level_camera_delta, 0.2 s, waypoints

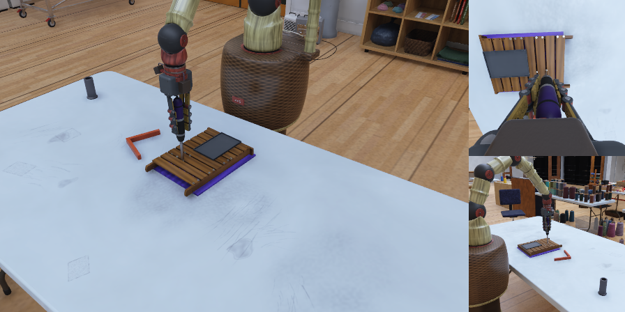R -173 656 1097, 0 100 -3, -65 -2 -76, 29. Base. Camera 828, 0 58 82, 100 0 0

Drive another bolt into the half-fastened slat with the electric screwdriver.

R500506502500500500471
